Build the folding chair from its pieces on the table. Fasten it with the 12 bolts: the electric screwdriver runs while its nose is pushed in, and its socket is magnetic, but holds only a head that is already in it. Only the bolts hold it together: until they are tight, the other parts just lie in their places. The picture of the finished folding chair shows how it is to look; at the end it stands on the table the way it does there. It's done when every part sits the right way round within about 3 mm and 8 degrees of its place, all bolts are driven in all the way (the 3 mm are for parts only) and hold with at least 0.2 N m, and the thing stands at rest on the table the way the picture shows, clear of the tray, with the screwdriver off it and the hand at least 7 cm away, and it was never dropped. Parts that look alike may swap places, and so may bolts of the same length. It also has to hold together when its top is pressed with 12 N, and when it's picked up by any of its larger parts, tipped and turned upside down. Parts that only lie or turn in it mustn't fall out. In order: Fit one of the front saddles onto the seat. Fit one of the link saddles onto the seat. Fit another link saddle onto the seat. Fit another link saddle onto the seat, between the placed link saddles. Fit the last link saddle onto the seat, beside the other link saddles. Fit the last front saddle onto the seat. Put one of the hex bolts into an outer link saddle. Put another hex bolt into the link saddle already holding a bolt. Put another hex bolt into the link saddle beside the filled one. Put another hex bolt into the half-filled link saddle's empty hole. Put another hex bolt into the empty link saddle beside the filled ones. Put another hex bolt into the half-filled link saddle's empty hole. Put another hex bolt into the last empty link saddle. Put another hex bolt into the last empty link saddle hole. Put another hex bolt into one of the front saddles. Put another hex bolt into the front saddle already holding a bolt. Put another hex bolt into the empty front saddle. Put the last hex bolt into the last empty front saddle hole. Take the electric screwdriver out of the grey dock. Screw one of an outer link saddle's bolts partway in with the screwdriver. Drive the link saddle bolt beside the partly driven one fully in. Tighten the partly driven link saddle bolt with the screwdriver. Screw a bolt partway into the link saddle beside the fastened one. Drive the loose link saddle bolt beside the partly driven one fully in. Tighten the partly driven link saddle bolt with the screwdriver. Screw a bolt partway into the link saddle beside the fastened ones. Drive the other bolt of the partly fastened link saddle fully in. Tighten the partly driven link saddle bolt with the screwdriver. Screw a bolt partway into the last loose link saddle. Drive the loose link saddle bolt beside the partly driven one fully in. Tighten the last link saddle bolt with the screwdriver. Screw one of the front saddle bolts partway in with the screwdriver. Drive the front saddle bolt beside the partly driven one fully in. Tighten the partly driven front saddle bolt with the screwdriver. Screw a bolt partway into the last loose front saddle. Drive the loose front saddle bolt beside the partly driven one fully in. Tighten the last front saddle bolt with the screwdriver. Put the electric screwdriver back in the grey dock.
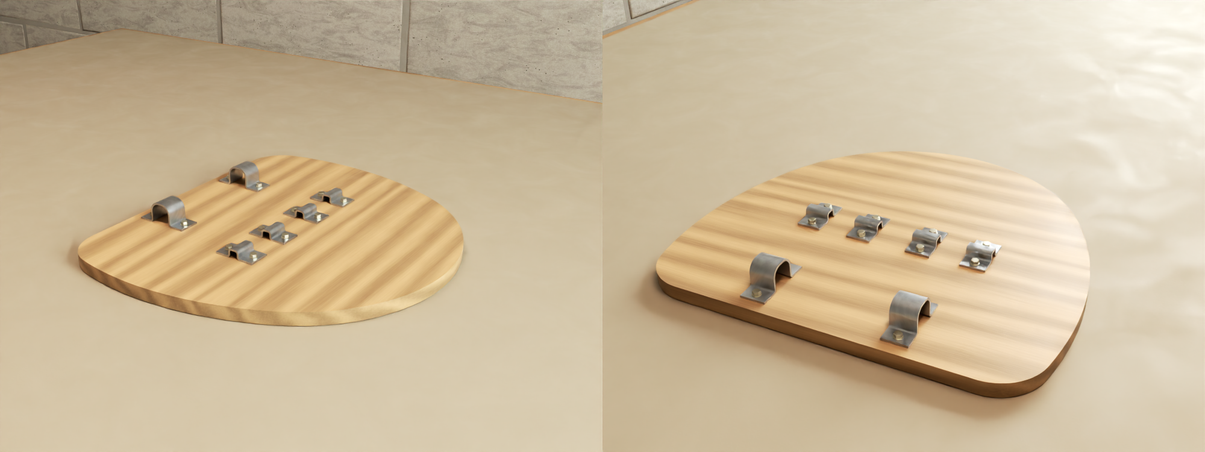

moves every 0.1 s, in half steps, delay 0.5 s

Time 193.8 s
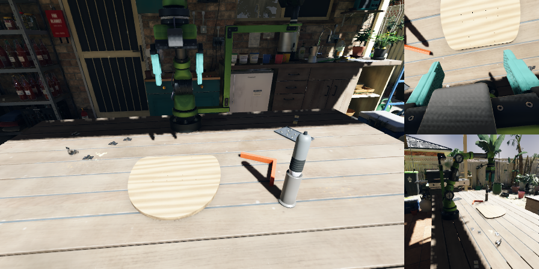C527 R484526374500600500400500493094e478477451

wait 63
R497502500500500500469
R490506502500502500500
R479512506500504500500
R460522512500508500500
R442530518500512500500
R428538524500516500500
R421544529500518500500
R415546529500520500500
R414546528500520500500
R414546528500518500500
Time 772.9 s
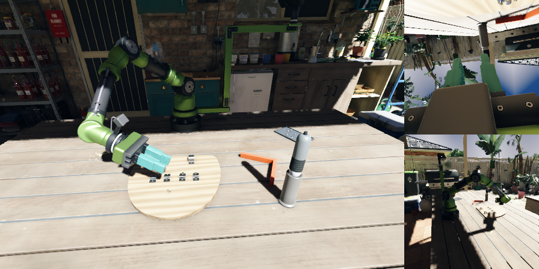C527 R473577353590537479523500597028e433509426

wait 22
R500500500500500500503
R500512500
R503526500
R502548501500500500497
R500566503
R499570502
R500562500
R501544498499500502500
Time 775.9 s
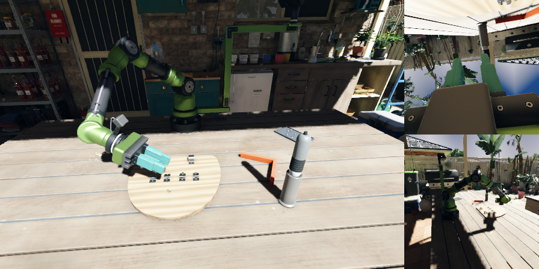C527 R474579353590538479523500597031e432510426

R501526498
hold
R498502499
R498500499500500500503
hold
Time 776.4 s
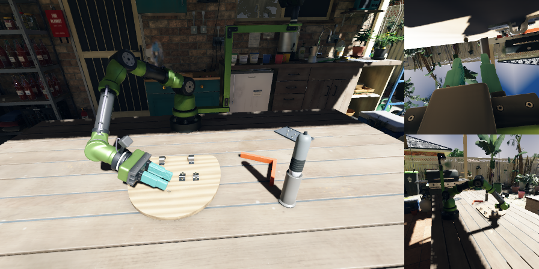C527 R474595353590538479522501597028e430520421

hold
R500500500500502500497
hold
R500500500500500500497
hold
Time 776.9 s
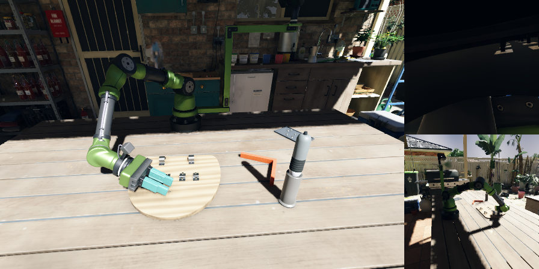C527 R474596353590538479522501597031e430521421

hold
hold
hold
hold
hold
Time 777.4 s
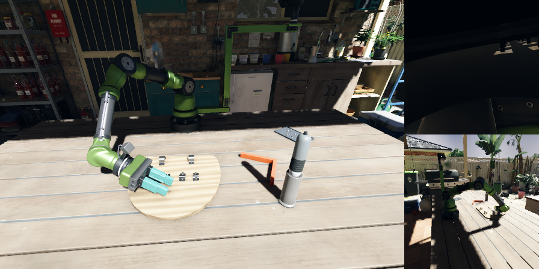C527 R474596353590538479523501597028e430521421

R500500500500500500503
hold
hold
hold
R500500500500500500497
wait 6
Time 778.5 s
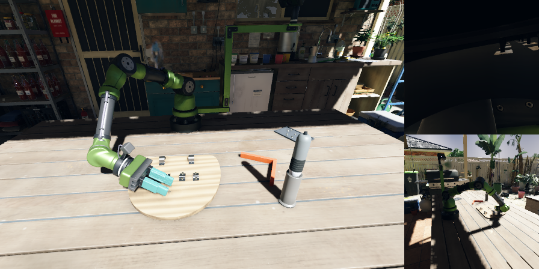C527 R474597353590538479523501597030e430521421

R500500500500500500503
R499500502
R499504502
R497506500
R497506500500500500496
R499504502
hold
R500502500500500500506
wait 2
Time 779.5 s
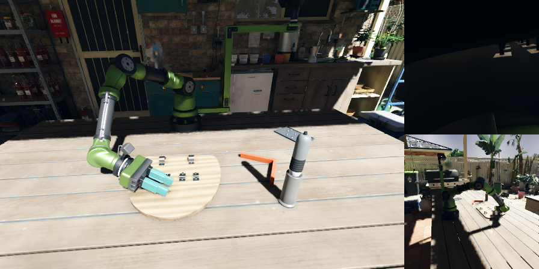C527 R473597353590538479523501597031e429522421

hold
hold
hold
hold
hold
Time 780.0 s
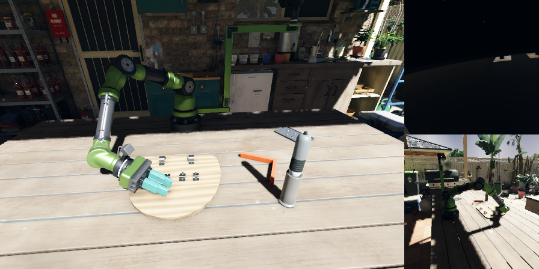C527 R473598353590538479523501597027e429522421

hold
hold
R500500500500500500493
hold
hold
R500500500500500500504
R500500500500500500493
hold
hold
R500500500500500500504
R500500500500500500495
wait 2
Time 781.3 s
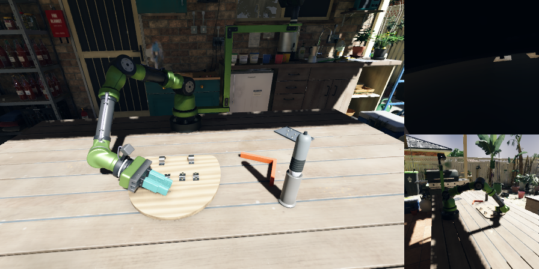C527 R473598353590538479523501597013e429522421

R500500500500500500504
R500500500500500500497
hold
hold
hold
hold
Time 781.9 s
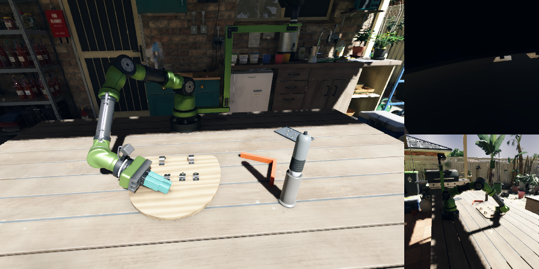C527 R473598353590538479523501597007e429522421

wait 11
R500496500500500503500
R500492497502500507500
R500488500505494515500
R499482504506486527500
R499482513505470537500
R498488520504452546500
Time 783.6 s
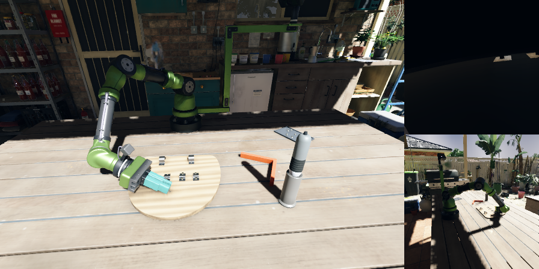C527 R473598353590538479523501597006e429521421

R497494527499438552500
R496498529493430553500
R495500530485428551500
R492502530479426548500
R492502533473426546500
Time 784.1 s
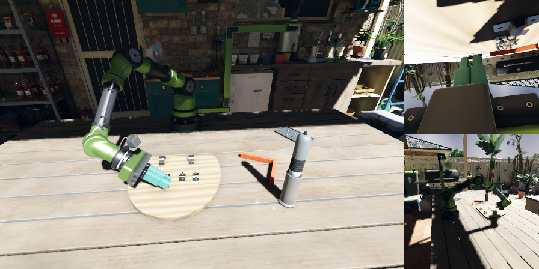C527 R473594356578562499501500600006e440513418

R492502533469426542500
R492502533465426533500
R492502533465422525500
R492504530467422519500
R492504530471424512500
